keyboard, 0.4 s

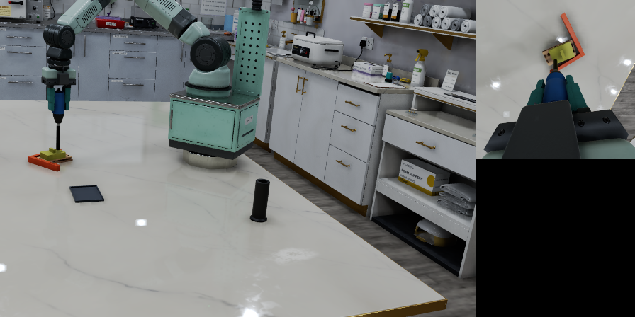R -542 417 1781, -1 100 0, -79 -1 -61, 37. Camera 598, 3 29 96, 100 -10 0

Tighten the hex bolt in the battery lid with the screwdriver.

> a1 f1 x10
